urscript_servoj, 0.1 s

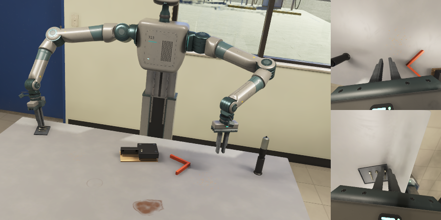R joints 17 84 -67 80 -72 41 75, 323 -675 20, 1 18 -98, -100 7 0, 15. L joints 78 63 -105 102 79 -66 65, 538 424 149, 0 0 -100, 38 -92 0, 21. Torso joints 849. Camera 2166 274 1020, -92 -9 -39, -14 99 10
servoj([0.2957, 1.4603, -1.1688, 1.3909, -1.2494, 0.7168, 1.3116]) # right
rq_move(226) # right
servoj([1.3683, 1.0944, -1.8388, 1.7739, 1.3786, -1.1547, 1.1305]) # left
rq_move(214) # left
set_torso([0.849])

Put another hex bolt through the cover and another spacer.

servoj([0.2905, 1.4599, -1.1724, 1.3950, -1.2493, 0.7091, 1.3138]) # right
servoj([1.3685, 1.0946, -1.8386, 1.7737, 1.3795, -1.1549, 1.1297]) # left
